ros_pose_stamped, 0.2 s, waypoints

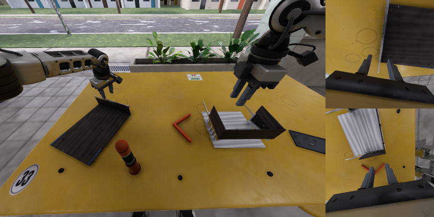R 393 -243 272, 0 0 -100, -100 0 0, 30. L 610 310 125, 13 21 -97, -88 48 -1, 44. Base. Head 0 45. Camera 121 0 498, 71 0 -71, 0 -100 0
right_pose: {position: {x: 0.3935, y: -0.2432, z: 0.2722}, orientation: {x: -0.709, y: 0.705, z: 0.002, w: 0.001}}
right_gripper: {position: 0.0300}
left_pose: {position: {x: 0.6099, y: 0.3102, z: 0.1247}, orientation: {x: -0.505, y: 0.854, z: 0.059, w: 0.110}}
left_gripper: {position: 0.0439}
base: {forward: 0.0000, left: 0.0000, turn_left: 0.000}
head: {pan: 0.000, tilt: 0.787}

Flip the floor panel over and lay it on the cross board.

right_pose: {position: {x: 0.3934, y: -0.2432, z: 0.2722}, orientation: {x: -0.709, y: 0.706, z: 0.002, w: 0.001}}
left_pose: {position: {x: 0.6103, y: 0.3133, z: 0.1228}, orientation: {x: -0.543, y: 0.833, z: 0.056, w: 0.093}}
base: {forward: 0.0002, left: 0.0000, turn_left: 0.000}
head: {pan: 0.003, tilt: 0.787}
